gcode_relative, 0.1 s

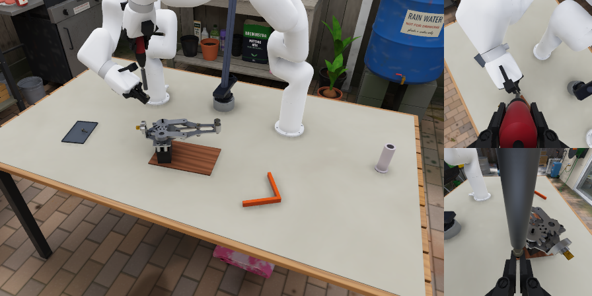R 340 -204 195, 0 85 -53, 100 -1 -1, 5. L 343 -179 413, -19 -33 -93, -87 49 1, 37. Camera 1285 499 881, -72 -28 -64, -37 93 0

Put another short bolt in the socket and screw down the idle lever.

T1 G91 G1 X0.0 Y0.0 Z0.0 A0.0 B0.0 C0.0 S0.0
T2 G91 G1 X0.2 Y0.4 Z-2.6 A0.0 B0.0 C0.0 S28.0
